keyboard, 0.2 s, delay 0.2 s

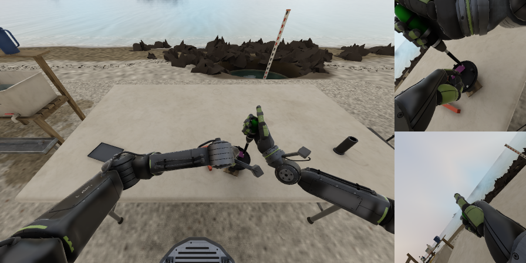R 150 333 377, -92 -21 32, 36 -21 91, 0, tips 67 95 80, 22 47 83, 5 36 71, -11 35 70, -28 43 74. L 126 506 303, -1 100 0, -50 -1 -87, 0, tips 32 -77 94, 29 -110 121, 6 -40 64, -10 -38 59, -22 -38 55. Base. Head 0 45. Camera 591, 0 71 71, 100 0 0

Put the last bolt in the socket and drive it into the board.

R> d1 w1
